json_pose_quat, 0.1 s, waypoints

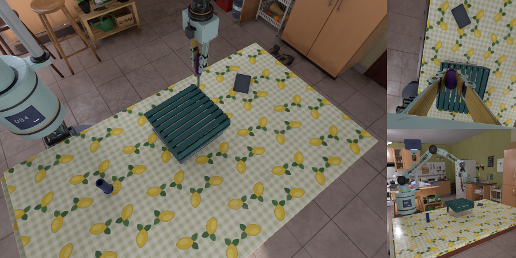R 486 789 348, 0 0 -100, 100 7 0, 30. Base. Camera 1076 345 1050, -41 29 -87, 57 82 0
{"arm": {"position": [0.486, 0.789, 0.348], "rotation": [0.000, -0.684, -0.730, 0.000], "gripper": 0.030}, "base": [0.000, 0.000, 0.000]}

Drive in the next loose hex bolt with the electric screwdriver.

{"arm": {"position": [0.486, 0.789, 0.343], "rotation": [-0.001, -0.688, -0.725, 0.003], "gripper": 0.000}}
